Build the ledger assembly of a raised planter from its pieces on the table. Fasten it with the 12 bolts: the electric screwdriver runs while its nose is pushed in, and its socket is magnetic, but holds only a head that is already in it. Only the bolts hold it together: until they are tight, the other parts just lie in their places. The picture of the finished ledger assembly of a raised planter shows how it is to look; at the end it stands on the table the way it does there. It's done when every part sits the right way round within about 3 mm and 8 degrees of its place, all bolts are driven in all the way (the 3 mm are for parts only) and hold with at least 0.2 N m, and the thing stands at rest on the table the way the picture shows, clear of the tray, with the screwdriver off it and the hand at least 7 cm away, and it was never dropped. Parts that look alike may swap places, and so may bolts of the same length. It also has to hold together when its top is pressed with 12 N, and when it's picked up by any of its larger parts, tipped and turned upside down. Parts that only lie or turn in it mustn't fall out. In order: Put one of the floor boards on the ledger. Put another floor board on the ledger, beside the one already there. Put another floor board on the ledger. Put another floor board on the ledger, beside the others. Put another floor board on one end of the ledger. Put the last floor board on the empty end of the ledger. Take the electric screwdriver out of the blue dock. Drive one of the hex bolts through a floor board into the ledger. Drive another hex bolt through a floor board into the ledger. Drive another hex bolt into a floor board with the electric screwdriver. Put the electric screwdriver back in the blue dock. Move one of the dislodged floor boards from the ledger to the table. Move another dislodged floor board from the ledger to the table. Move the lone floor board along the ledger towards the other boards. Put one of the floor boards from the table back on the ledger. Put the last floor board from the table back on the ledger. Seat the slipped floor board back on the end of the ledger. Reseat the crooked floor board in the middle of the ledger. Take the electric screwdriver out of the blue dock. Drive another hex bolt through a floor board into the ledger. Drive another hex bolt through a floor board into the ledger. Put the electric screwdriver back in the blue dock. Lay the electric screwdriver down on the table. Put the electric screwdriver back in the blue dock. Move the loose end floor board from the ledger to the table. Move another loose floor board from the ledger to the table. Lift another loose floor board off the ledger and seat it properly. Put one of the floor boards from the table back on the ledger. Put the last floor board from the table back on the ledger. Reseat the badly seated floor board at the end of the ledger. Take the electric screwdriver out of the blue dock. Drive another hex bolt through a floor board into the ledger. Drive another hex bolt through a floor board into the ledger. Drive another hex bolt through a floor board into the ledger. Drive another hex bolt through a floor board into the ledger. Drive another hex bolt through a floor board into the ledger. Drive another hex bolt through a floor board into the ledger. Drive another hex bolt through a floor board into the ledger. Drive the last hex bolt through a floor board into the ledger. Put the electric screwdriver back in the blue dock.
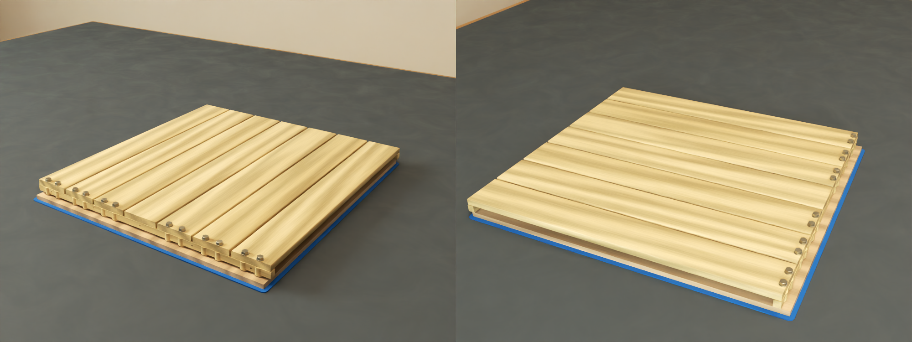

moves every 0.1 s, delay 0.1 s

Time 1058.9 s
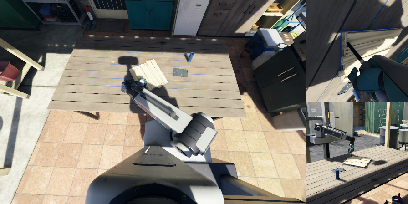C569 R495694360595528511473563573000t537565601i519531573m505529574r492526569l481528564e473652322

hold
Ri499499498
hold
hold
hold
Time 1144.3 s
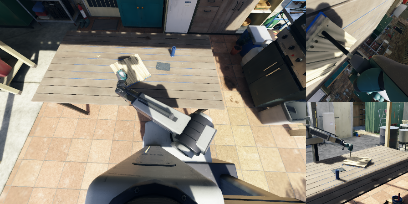C568 R442681397549512587413517547000t536565602i519531574m506529574r492526569l481527569e460657328

hold
Rl502500483
hold
Rm499500498
hold
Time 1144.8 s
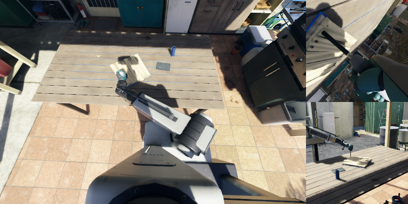C568 R442681397549512587413517547000t536565602i519532573m505529574r492526569l480527569e460657328

Ri500499495
hold
Rm500499498
hold
Rm501499498
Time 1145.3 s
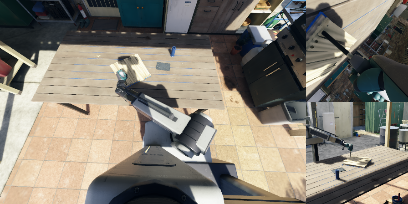C568 R442681397549512587413517547000t536565602i519532573m505529574r492526569l480527569e460657328

Rt499504498
R506502507
Rm500500498
R507503508498501504500i501498495
hold
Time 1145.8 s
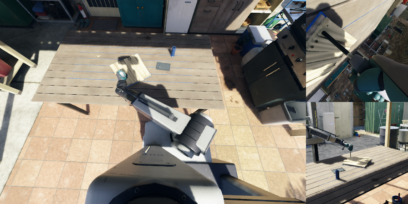C569 R441684393549512586413517547000t536565602i519531573m506529574r492526569l480527569e459660324

R507502508498500504500
hold
hold
hold
hold
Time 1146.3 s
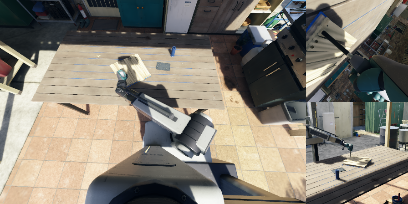C569 R441684393549512586413517547000t536565602i519531573m506529574r492526569l480527569e460659325

hold
Rm500501498
Ri501499495
hold
hold
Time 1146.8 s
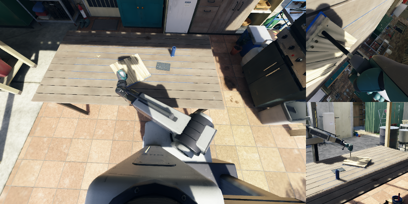C569 R441684393549512586413517547000t536565602i519531573m506529574r492526569l480527569e460659325

R508503508498500504500
R508503508497500504500r499503483
R508503509m500500498
R508504510498500504500
hold
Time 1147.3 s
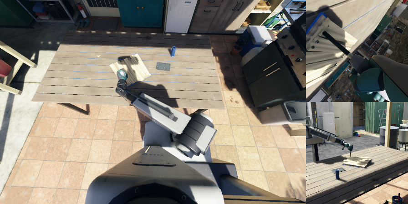C569 R442684394549513586413517547000t536565602i519532573m505529574r491526569l480527569e460659325

R507504509498500504500t498504498
Rr500503483
hold
hold
Rm500499498
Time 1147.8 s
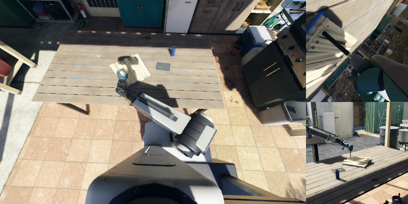C569 R442684394549514586413517547000t536565602i519532573m505529574r491526569l480527569e460659325

hold
hold
Rl503500483
R508504509
R509504510498500504500
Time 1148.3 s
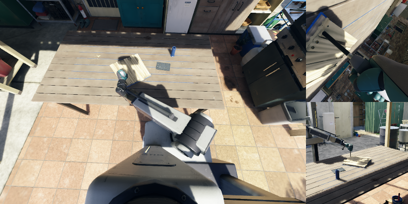C569 R442684394549514586413517547000t536565602i519532573m505529574r491526569l480527569e460659325

R509504511
R509504511497500505500
R509504511
Ri500498496
Rm501500498r501503483
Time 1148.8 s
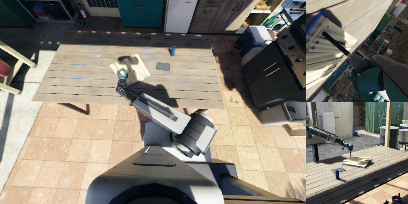C569 R442684394549515586413516546000t536565602i519531574m505528574r491526569l480527569e460659326

Rt497504497
Rr501503483
Ri501499494
Rm500501497
hold
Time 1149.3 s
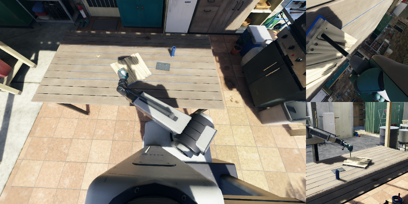C568 R444682400549514586413516547000t535566601i519531574m506529575r492526570l480527569e462656331

hold
Rt499504498
hold
Rt499504499i501499493m500500496
hold
